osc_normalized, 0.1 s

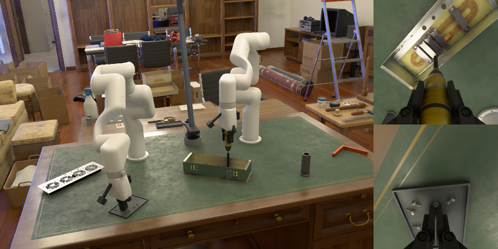R 556 -440 29, -6 8 -100, -77 -63 0, 2. L 375 81 182, 1 0 -100, -98 -20 -1, 32. Camera 1867 -446 856, -91 20 -36, 24 97 -5

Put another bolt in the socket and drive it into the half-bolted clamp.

[-0.001, 0.008, 0.044, 0.015, -0.004, 0.012, 1.00, 0.007, -0.006, 0.012, 0.004, 0.001, 0.027, 1.00]
